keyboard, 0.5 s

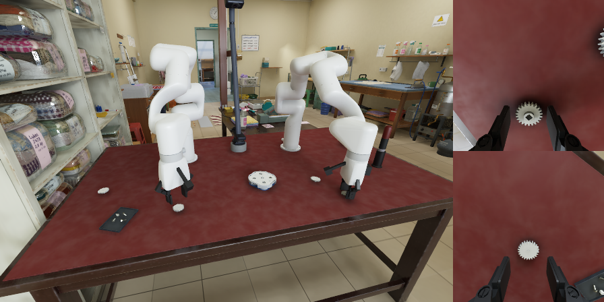R -192 452 631, 0 100 0, -74 0 -67, 54. L 491 498 710, -1 100 1, 16 -1 99, 54. Camera 527, -1 41 91, 100 2 0

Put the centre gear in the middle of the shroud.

L> x52
